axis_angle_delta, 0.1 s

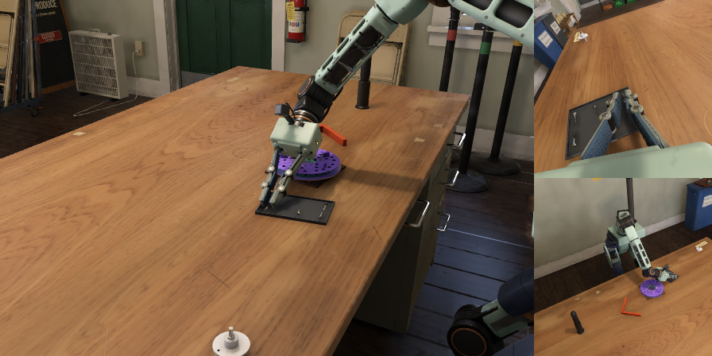R 578 100 24, -1 82 -57, 100 1 0, 11. Base. Camera 156 946 509, 41 -81 -42, -89 -46 1

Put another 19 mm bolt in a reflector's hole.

position: 0.0 0.0 -0.2; rotation: 0.00 0.00 -1.00 0.5; gripper: 0.5
base: 0.0 0.0 0.0
